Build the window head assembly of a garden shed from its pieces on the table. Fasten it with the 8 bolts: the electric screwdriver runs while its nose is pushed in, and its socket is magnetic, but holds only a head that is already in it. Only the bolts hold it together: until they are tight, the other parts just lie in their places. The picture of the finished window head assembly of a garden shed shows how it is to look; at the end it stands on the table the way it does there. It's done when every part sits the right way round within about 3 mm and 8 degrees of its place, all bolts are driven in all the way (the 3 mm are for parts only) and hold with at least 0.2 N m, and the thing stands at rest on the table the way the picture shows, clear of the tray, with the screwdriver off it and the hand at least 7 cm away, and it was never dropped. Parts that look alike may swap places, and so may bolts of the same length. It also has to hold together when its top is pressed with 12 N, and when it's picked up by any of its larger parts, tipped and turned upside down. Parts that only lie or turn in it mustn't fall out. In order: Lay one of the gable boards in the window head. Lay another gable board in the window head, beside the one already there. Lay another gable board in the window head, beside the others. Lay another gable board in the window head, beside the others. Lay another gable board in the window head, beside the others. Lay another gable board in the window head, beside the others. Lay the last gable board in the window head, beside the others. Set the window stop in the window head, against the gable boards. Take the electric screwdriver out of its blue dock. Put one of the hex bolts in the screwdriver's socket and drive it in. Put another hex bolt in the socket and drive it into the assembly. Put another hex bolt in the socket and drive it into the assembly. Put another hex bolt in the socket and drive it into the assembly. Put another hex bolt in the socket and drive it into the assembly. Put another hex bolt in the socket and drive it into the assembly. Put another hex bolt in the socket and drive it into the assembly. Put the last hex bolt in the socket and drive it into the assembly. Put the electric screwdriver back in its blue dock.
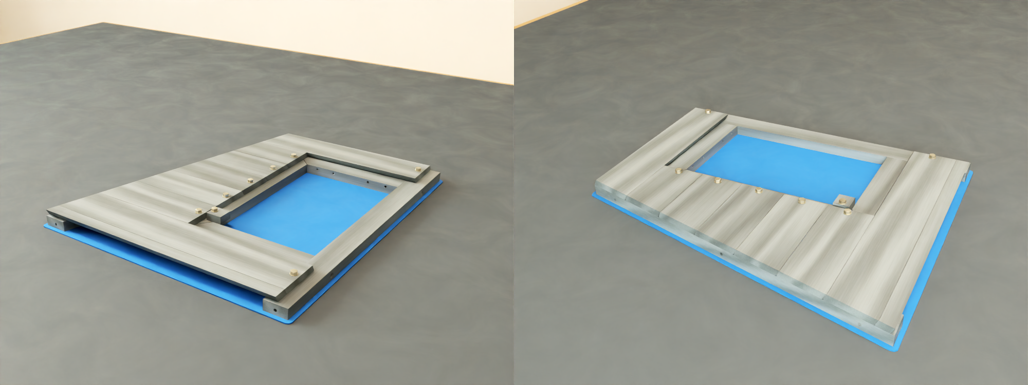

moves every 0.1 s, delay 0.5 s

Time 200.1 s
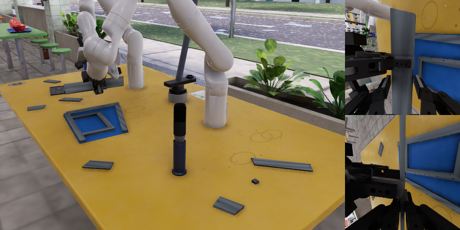C523 R429596553530575441466566567005e398475649 L420593548471558576528581449046e482485517

L500500500500500500490
hold
hold
hold
hold
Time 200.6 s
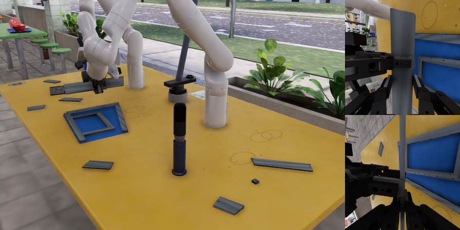C523 R429596553530575441466567566005e397475649 L420593548471558576528581449044e482485517

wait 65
R500500499500500500514
R500500499500500500504
hold
hold
hold
hold
hold
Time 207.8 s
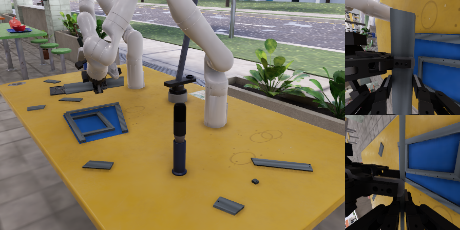C523 R429596553530574440466567566012e397475650 L420593548471558576528581449043e482485517

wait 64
R500500500500500500510
hold
hold
hold
hold
hold
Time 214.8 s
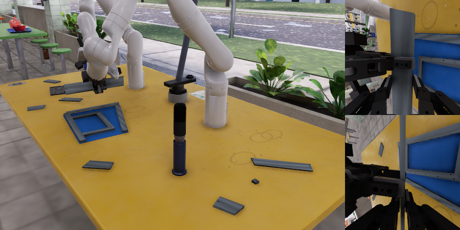C523 R429596553530574440466567566010e397475650 L420593548471558576528581449043e482485517

R500499501
R498496503
R496491507
R491485514
R487480522501500500500
R478482529504502500500
R471488535507504500509
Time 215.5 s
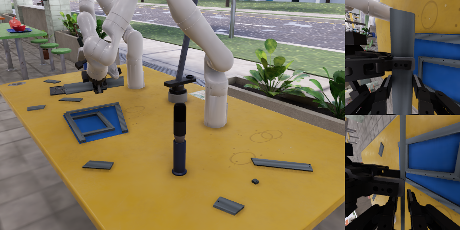C523 R429595553530574440466567566020e397475650 L420593548471558576528581449043e482485517

R466500537510506500500 L500500500499502502500
R464512536512507500518 L500501501497504504500
R463520535513508500500 L499502502494508509500e499499506
R463522534513508501508 L498502504492512514500
R463523533514508502500 L498503504490516518500e506497495
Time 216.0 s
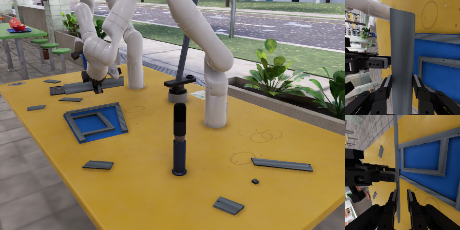C523 R420587566528577443469563571020e413466661 L420593548471558576528581449043e482485517

R463524532513509502500 L498505504488519520500e512496483
R464523531513509503500 L498505503487520521500e513496481
R466523531512509503500 L498504504487520521500
R467521530512509503500 L498503504487521521500
R466522530512509503500 L498504505488521520500
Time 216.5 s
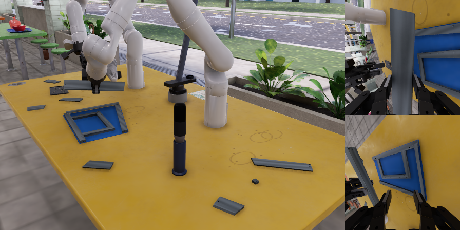C523 R401596585520588458480546586047e415465660 L420594550473561574501578437043e483484518

R466522530512509504500 L498505504488522520500
R465522531512509504500 L498505504488522520500
R465522530511509504500 L498505505488523520500
R465522530510509505500 L498505505488523520500
R471523525509508505500 L498505505488524519500
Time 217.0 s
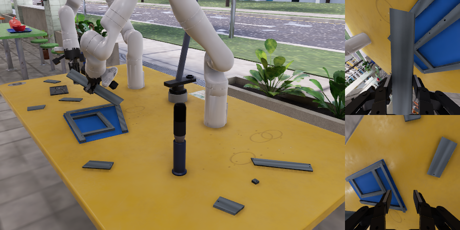C523 R383607601510596474494526596047e409468654 L419597552475567570449552432043e487483513

R479524517507505504500 L498505505488525519500
R488524510504503502500 L498505505488525519500
R495520505 L498506505489525519500
R499513502 L498505504489526519500
R501506500 L498505504489527518500
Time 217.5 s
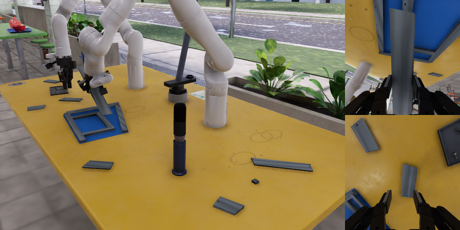C523 R365619617501600491509508599047e402474645 L418600555478573564411512456043e487483514

L497504505489527517500
R500500499 L498505505490527517500
L498505505490527517500
L498505504490527517500
L498505505490528516500
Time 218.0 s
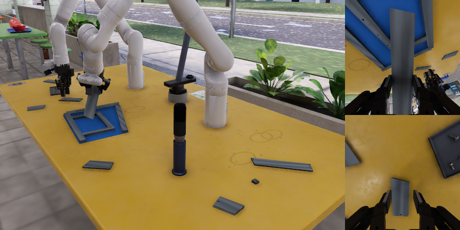C523 R362628620500600495512505599047e396479641 L417603557481579558404473505043e486483514

L498505506491529515500
L498505505491529515500
L498505504491529515500
L498505505491529514500
L497504505491529514500
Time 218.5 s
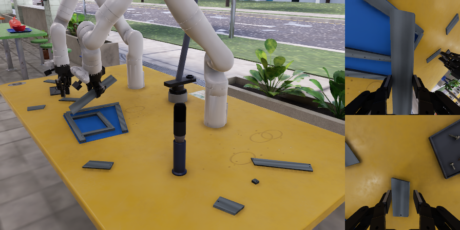C523 R362628620499600495511505599047e396478641 L416605560484584552433452556043e485484514

L498505506492529513500
L498505505492530513500
L498505505492530512500
L497505505492530512500
L498506505492531511500
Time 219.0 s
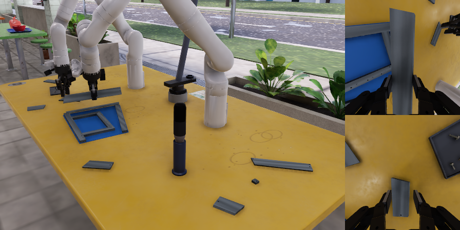C523 R362628620499600495511505599047e396478641 L414608563487588546488453587043e482486514

L498505504493531511500
L498505504493531511500
L498505505493531510500
L498505505493532509500
L498505505494532509500
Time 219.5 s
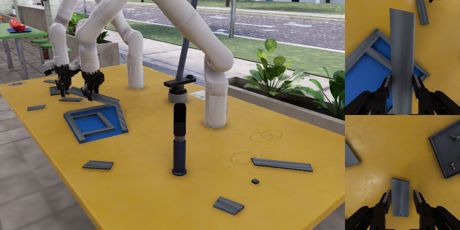C523 R362628620499600495511505599047e396478641 L413611565491592539547470583043e479489515

L498505505494532508500
L497505505494532508500
L498505505495532508500
L498505504495532507500
L498505504495533506500
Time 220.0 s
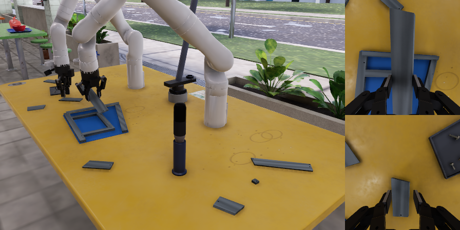C523 R362628620499600495511505599047e396478641 L412614568494595532590491542043e475493515

L498505505495533506500
L498506505495533506500
L498505505495533505500
L498505505496532504500
L498505504496531504500
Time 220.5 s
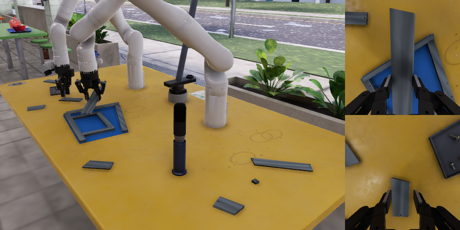C523 R362628620499600495511505599047e396478641 L411616570498597525598506483043e470498515

L498507504497528503500
L499512504497522502500
L499516502498515501500
L500516502499507501500
L500511501500502501500
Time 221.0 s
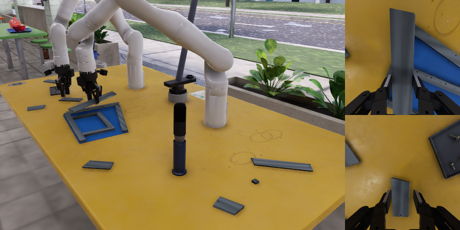C523 R362628620499600495511505599047e396478641 L410619573501599517569511429043e464504517

L500505500
L500501499
hold
hold
hold
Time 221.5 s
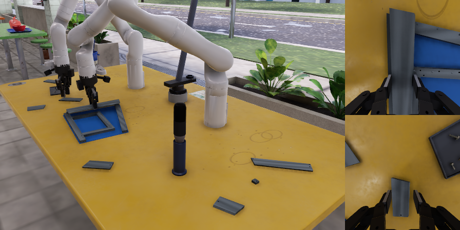C523 R362628620499600495511505599047e396478641 L410626574503599514550511414043e460510518

L500500500
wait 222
L499501500
L499502501501501501500
L500503501
L500502500
L499502499
L499502500501500500500
L500502500
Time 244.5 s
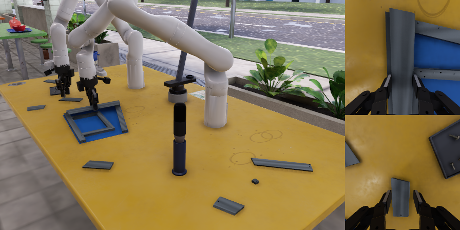C523 R362628620499600495511505599047e396478641 L409627574502599514550511414043e460510518

L500502500
hold
L500502500
hold
L500501500500501500507
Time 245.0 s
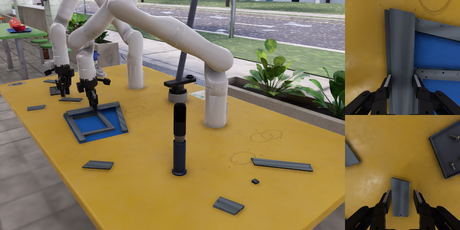C523 R362628620499600495511505599047e396478641 L409628574502599516549513414043e460511517

hold
L500501500500500500515
L500501500500500500503
L500500500500500500492
hold
hold
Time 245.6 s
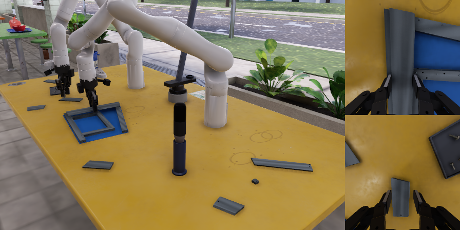C523 R362628620499600495511505599047e396478641 L409629574502599515548512413043e459511517

hold
hold
L500500500499500501500
L500499500497500501500
L500498500495500500500
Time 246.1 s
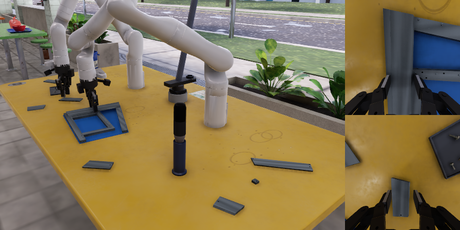C523 R362628620499600495511505599047e396478641 L409629574502599515549512414051e459511517

L501496500494500500500
L501495499492500501500
L502496498492500501500
L504499494494500500500
L505503489
L504505493499500500500
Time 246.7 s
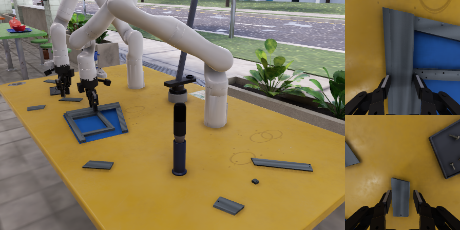C523 R362628620499600495511505599047e396478641 L409629574501599511549509413051e459510520

L502505498
hold
L500500500
L500496500
L500488500
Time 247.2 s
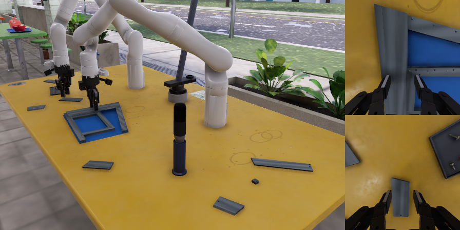C523 R362628620499600495511505599047e396478641 L411628571501600501549500413051e460507526

L499477501
L498472502
L499474502
L500479500
L500486500
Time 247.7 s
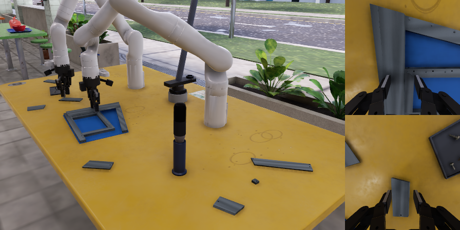C523 R362628620499600495511505599047e396478641 L412626571501600500549500413051e461506526

L499491500
L500496500
hold
L500500500
hold
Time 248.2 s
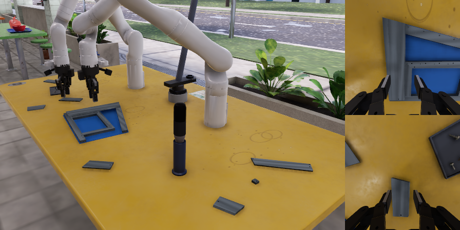C523 R362628620499600495511505599047e396478641 L411614572500600500549500413051e465500526

hold
hold
hold
hold
hold
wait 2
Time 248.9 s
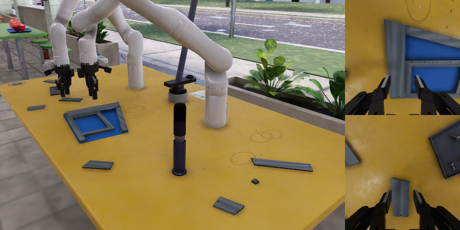C523 R362628620499600495511505599047e396478641 L411613572501600500549500413051e465500526

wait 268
R500504500501500500500
R501508500
R502508500
R501505500
R500503500
R500503501
R500502500
R500502500
R500502499
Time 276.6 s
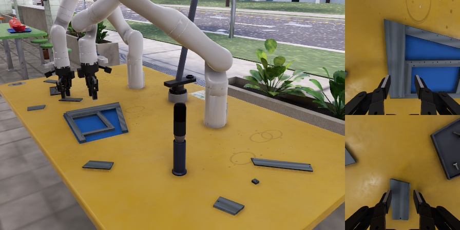C523 R362630620499600496511504599047e395480639 L411613572501600500549500413051e465500526

R500502500
R500502499
R500502499
R500503499
R500502499
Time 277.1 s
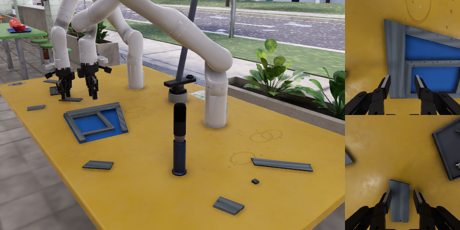C523 R362632620499600496512504599047e394481639 L411613572501600500549500413051e465500526

R500502500
hold
hold
R500501501501500500500
hold
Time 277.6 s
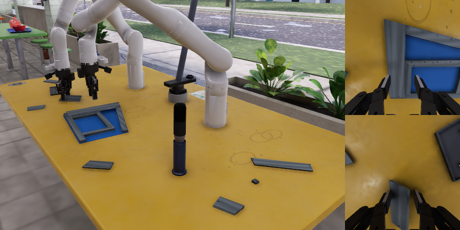C523 R362632619499600495511505599047e393481638 L411613572501600500549500413051e465500526

hold
hold
hold
hold
hold
